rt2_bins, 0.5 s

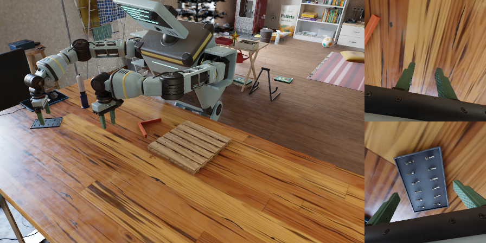R 604 -495 43, 0 1 -100, 69 72 0, 110. L 526 -50 132, 0 0 -100, 100 -4 0, 41. Base. Camera 1188 871 818, -68 -51 -53, -60 80 1

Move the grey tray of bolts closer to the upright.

0 127 128 107 127 127 127 1 128 128 128 128 128 128 159 128 128 128
